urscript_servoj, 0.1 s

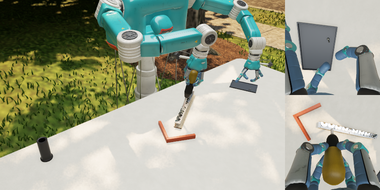R joints 72 37 -62 93 88 -100 -17, 441 -136 223, -15 -3 -99, 9 99 -4, 26, tips 0 -19 123, 21 0 122, 0 21 123, -19 0 123. L joints 54 63 -73 89 -102 64 22, 476 361 66, 6 -4 -100, 96 -28 7, 19, tips 0 16 111, 96 0 109, 0 -16 111, -96 0 108. Torso joints 495. Base. Camera 1002 -911 734, -64 56 -53, 66 75 0
servoj([1.2606, 0.6544, -1.0814, 1.6162, 1.5279, -1.7524, -0.2919]) # right
rq_move(202) # right
set_thumb([0.000, -0.019, 0.123]) # right
set_index([0.021, 0.000, 0.122]) # right
set_middle([0.000, 0.021, 0.123]) # right
set_ring([-0.019, 0.000, 0.123]) # right
servoj([0.9408, 1.0979, -1.2754, 1.5600, -1.7754, 1.1156, 0.3923]) # left
rq_move(216) # left
set_thumb([0.000, 0.016, 0.111]) # left
set_index([0.096, 0.000, 0.109]) # left
set_middle([0.000, -0.016, 0.111]) # left
set_ring([-0.096, 0.000, 0.108]) # left
set_torso([0.495])
set_base([0.000, 0.000, 0.0000])

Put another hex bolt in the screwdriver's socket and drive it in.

servoj([1.2502, 0.6511, -1.0901, 1.6156, 1.5110, -1.7432, -0.2921]) # right
rq_move(232) # right
set_thumb([-0.001, 0.005, 0.109]) # right
set_index([-0.011, -0.006, 0.101]) # right
set_middle([-0.001, -0.014, 0.100]) # right
set_ring([0.014, -0.005, 0.101]) # right
servoj([0.9360, 1.0405, -1.2877, 1.4681, -1.8170, 1.1280, 0.5528]) # left
set_thumb([0.000, 0.017, 0.111]) # left
set_index([0.096, 0.000, 0.108]) # left
set_ring([-0.096, 0.000, 0.109]) # left
set_base([0.000, 0.000, -0.0002])
